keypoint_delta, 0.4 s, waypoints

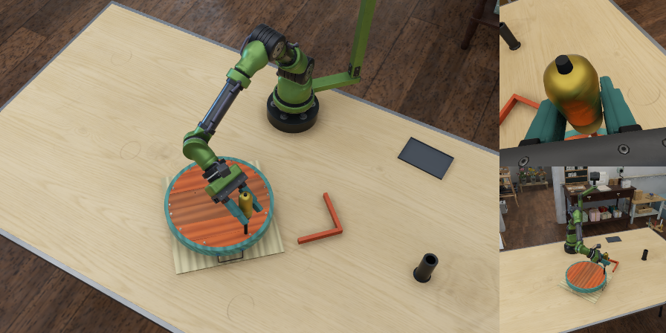R -5 1253 713, 62 50 -60, -69 0 -72, 40. Camera 1468, 0 83 56, 100 1 0

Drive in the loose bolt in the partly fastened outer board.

R418493484472500472527500529
